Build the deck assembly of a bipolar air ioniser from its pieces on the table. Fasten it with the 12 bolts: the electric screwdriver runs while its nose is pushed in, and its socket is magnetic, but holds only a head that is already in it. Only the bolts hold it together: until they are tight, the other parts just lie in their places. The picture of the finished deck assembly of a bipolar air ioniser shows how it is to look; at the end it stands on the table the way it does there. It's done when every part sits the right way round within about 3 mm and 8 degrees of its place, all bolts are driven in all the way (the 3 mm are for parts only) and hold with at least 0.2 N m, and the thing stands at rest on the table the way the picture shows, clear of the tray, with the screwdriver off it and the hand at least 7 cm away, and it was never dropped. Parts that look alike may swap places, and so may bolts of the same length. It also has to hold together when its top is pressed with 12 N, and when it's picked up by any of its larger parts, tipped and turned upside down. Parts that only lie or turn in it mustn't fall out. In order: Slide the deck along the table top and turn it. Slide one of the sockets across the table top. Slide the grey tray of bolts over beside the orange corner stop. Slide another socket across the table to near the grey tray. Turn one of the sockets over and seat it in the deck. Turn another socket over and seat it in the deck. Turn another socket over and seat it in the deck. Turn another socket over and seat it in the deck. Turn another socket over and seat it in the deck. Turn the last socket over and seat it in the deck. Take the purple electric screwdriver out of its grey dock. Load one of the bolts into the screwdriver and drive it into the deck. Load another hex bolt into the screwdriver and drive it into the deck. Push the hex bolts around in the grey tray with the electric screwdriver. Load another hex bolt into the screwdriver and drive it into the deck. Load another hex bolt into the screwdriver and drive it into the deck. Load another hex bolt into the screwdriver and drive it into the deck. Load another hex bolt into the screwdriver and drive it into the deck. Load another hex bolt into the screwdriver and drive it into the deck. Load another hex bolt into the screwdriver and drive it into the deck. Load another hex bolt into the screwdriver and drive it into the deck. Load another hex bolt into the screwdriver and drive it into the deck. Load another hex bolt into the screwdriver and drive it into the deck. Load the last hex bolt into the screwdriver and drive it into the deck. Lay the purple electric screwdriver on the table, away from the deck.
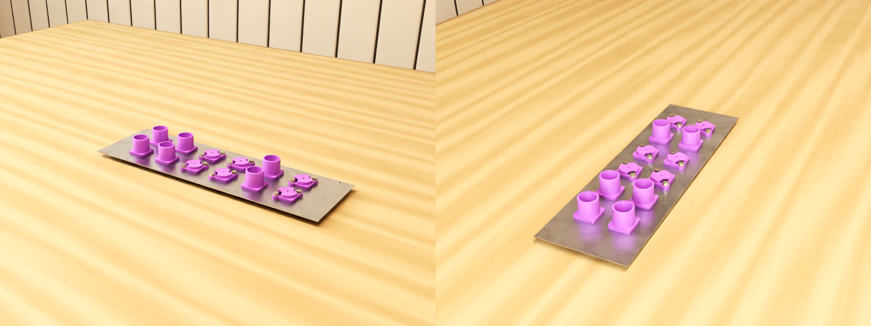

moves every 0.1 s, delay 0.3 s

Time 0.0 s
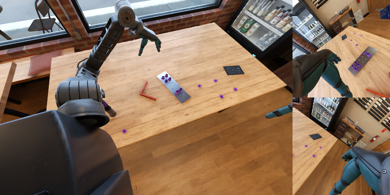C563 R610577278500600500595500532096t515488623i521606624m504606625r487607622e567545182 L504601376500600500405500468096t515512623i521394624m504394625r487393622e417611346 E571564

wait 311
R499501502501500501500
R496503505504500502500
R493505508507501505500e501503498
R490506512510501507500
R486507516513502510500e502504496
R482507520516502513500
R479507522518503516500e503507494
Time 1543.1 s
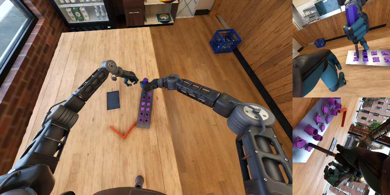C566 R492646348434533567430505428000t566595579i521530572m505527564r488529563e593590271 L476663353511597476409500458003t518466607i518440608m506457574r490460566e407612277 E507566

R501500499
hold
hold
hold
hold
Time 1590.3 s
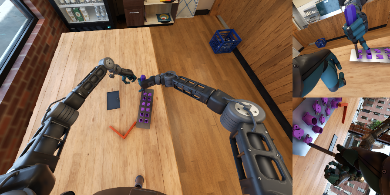C566 R488646353434534567430505429000t566595579i521530572m505527564r488529563e586590274 L472663358511597477409500458003t517466606i518439608m507457574r490460566e408609279 E507566

R500505499
hold
hold
hold
hold
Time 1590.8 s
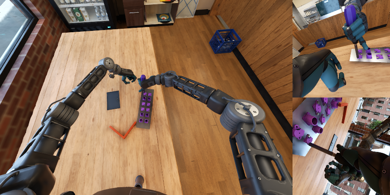C566 R488646353434534567430505429000t566595579i521530572m505527564r488529563e586590274 L472663358511597476409500458003t517466606i518439608m507457574r490460566e408609279 E507566

hold
R500505500e499504500
hold
hold
hold
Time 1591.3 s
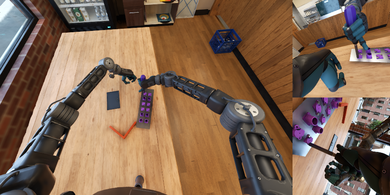C566 R488646353434534567430505429000t566595579i521530572m505527564r488529563e586590274 L472664358511597476409500458003t517466606i518439608m507457574r490460566e408610279 E507566

R501505499
hold
hold
hold
hold
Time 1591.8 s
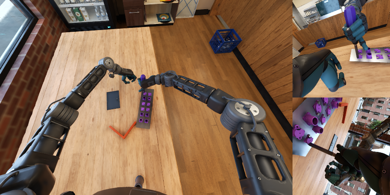C566 R488646353434534567430505429000t566595579i521530572m505527564r488529563e586589274 L472663358511597477409500458003t517466606i518439608m507457574r490460566e408609280 E507566

hold
hold
hold
hold
R500503499
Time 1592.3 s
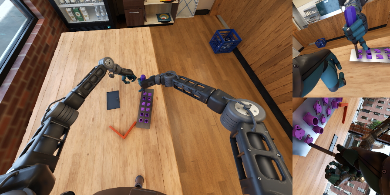C566 R488646353434534567430505429000t566595579i521530572m505527564r488529563e586589274 L472663358511597476409500458003t517466606i518439608m507457574r490460566e408609280 E507566

R501501499
R501500499
R501499499
R501499499501500501500
hold
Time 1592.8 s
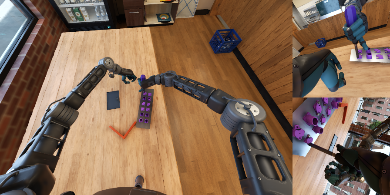C566 R488645353434534567430505429000t566595579i521530573m505528564r488529563e586589274 L472663358511597476409500458003t517466606i518439608m507457574r490460566e408609280 E507566

hold
hold
hold
hold
hold
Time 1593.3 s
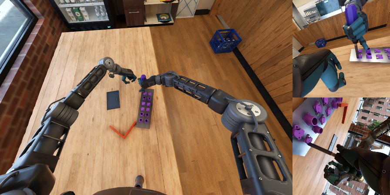C566 R487643347434532568430505429000t566595579i521530573m505527564r488529563e585587268 L470661352511597476409500458003t517466606i518439608m507457574r490460566e406607274 E507566

hold
hold
hold
hold
hold
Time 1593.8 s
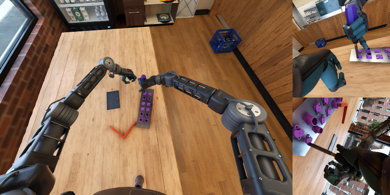C566 R487643347434532568430505429000t566595579i521530573m505527564r488529563e585587268 L470661352511597476409500458003t517466606i518439608m507457574r490460566e406607274 E507566

hold
hold
hold
hold
hold
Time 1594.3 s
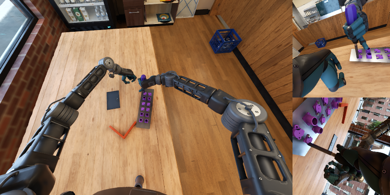C566 R487643347434532568430505429000t566595579i521530573m505527564r488529563e585587268 L470661352511597476409500458003t517466606i518439608m507457574r490460566e406607274 E507566

L499500499t500507501i499494500
L493500495502502501500
R500499499 L487500490503504503500t500506500i499494500
L485499488503505503500t499509500i499492500
R500498499501500500500 L485499488502506502500t499506499i499494500
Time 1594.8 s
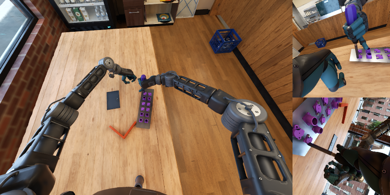C566 R487643347434532568430505429000t566595579i521530573m505527564r488529563e584587268 L470661351511597477409500458009t517470607i518436608m507457575r490460566e405607273 E507566

R500497494505500499500 L484499489502506502500t498511502i498489502
R499497489509500499500 L483499488503506503500t499504500i499494500
R499497485513500498500r500503494 L482499487503506503500t499509508i499487512
R498498482515500498500 L479499485503506503500t499507507i499494507
R498499482516500498500 L474501482504508504500t500511512i500488512
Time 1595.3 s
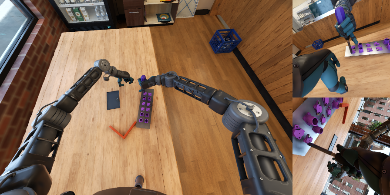C566 R487642345434529569430510429000t566595579i521530573m505527564r488529563e588588266 L461660345504598482405498468028t516482608i516423609m507457575r490460566e396607268 E507566

R498499483515500498500 L470504478506510505500t500508509i500496506e472492482
R499498487511500498500 L466508474506512506500t501508507i501497505
R500496491507500499500 L464509474506512506500i500497502
R501494495503500499500 L469509478505510505500t502503501
R502490499499500500500 L477507484504507504500t502503501
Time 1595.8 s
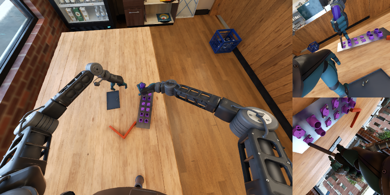C566 R486640336434511575431531435000t566595579i521530572m505527564r488529562e596592261 L447661336494599491402493482048t515496622i515410624m507457575r490460566e382604259 E507566

R502480504493500501500 L488504492502504502500t498502500
R501474508487500501500 Lt498501500
R501475516484500502500e491469514
R501482523482499502500
R502488525482499502500
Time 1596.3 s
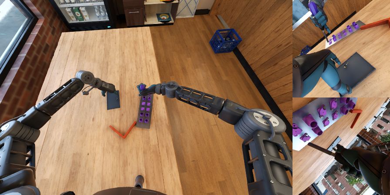C566 R486634335435512575430529435000t566595579i521530572m505527564r488529562e598586262 L434665327486599500401486495055t516501624i515406625m507457575r490460566e374601252 E507566

R502491523484500502500
R501495513491501501500
R500498504
hold
hold
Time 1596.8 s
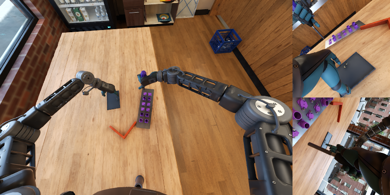C566 R487628346433531568430506429000t566595579i521530572m505527564r488529562e590578268 L434665327486599499401486495055t515501624i515406625m507457575r490460566e375602252 E507566

hold
hold
R500499500499500500500
hold
hold
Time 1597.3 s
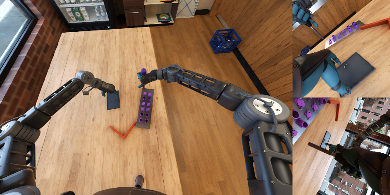C566 R487628346434531568430506429000t566595579i521530572m505527564r488529562e590578268 L434665327486599499401486495055t515501624i515406625m507457575r490460566e375602252 E507566

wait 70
L500502497
L500506490
L500508486
L500508490
L501508496
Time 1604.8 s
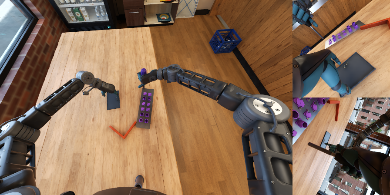C566 R487628346434531568430505429000t566595579i521530572m505527564r488529562e590578268 L435666326487599499401487495055t515501624i515406625m507457575r490460566e374602251 E507566

L500506500
L498505501
L495503500
L494501498
L494500497
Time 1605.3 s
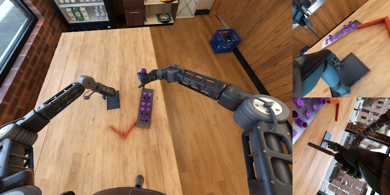C566 R487628346434531568430505429000t566595579i521530572m505527564r488529562e590578268 L434670323486599500401486495055t515501624i515406625m507457575r490460566e373602249 E507566

L495500495
L496500494
L497500494
L498500494
L499500494
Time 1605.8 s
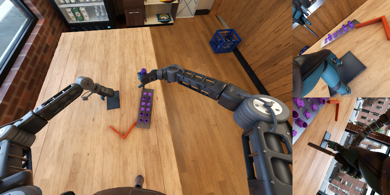C566 R487628346434531568430505429000t566595579i521530572m505527564r488529562e590578268 L432671321486599499401486495055t515501624i515406625m507457575r490460566e371601247 E507566

hold
hold
hold
hold
hold
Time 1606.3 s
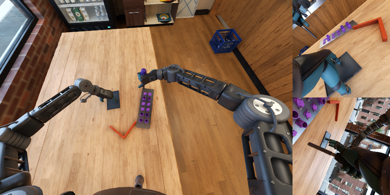C566 R487628346434531568430505429000t566595579i521530572m505527564r488529562e590578268 L431671318486599500401486495055t515501624i515406625m507457575r490460566e370600245 E507566

hold
L501495503
L502489506
L503491511
L504497516
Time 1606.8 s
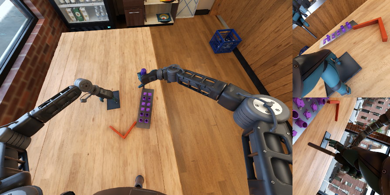C566 R487628346434531568430505429000t566595579i521530572m505527564r488529562e590578268 L431671318486599499401486495055t515501624i515406625m507457575r490460566e370600246 E507566

L504501518
L504503517
L502504511
L501505504
L500505500
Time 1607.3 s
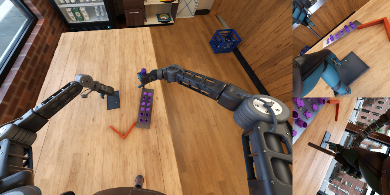C566 R487628346434531568430505429000t566595579i521530572m505527564r488529562e590578268 L433668326487599499401487495055t515501624i515406625m507457575r490460566e375603251 E507566

L498504499
L496502498
L495501497
L495501495
L496500495
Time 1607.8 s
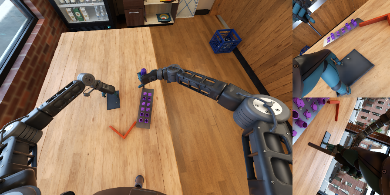C566 R487628346434531568430505429000t566595579i521530572m505527564r488529562e590578268 L433670327487599499401487495055t515501624i515406625m507457575r490460566e375603251 E507566

L497500497
hold
hold
hold
hold
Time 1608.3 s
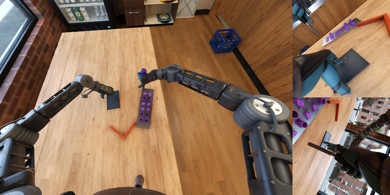C566 R487628346434531568430505429000t566595579i521530572m505527564r488529562e589578268 L431671325486599499401486495055t515501624i515406625m507457575r490460566e373603249 E507566

hold
hold
L500496500t500494499i500507496
L500487501500501500500t500489493i500512488
L501482501499503500500t500487485i501513483
L504487499498507499500t500490484i501510487
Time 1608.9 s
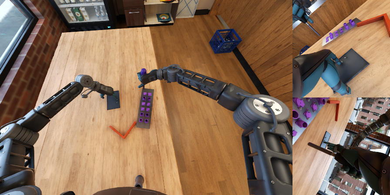C566 R487628346434531568430505429000t566595579i521530572m505527564r488529562e590578268 L431671325486599499401486495054t515501624i515406625m507457575r490460566e373602249 E507566

L508494498498510498500t501490489i502510494
L509499497498511498500t501489496i501510499
L508500497498511498500t501489499i501512500
L507500497498512498500t501491500i501511500
L508501497498513498500i501505500
